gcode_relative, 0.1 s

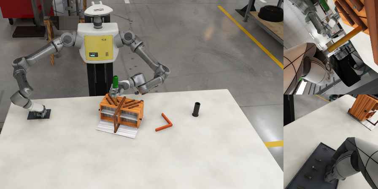R 531 -437 7, -20 -8 -98, -3 100 -8, 0, tips 19 45 123, 19 57 124, 7 47 75, -11 45 67. L 710 65 272, 89 -45 -7, 45 89 5, 0, tips 23 -64 115, 22 -41 72, 6 -40 73, -10 -37 66. Base. Camera 2077 -5 1333, -78 15 -60, 15 99 5

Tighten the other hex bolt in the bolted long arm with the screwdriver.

T2 G91 G1 X-0.3 Y-0.2 Z3.7
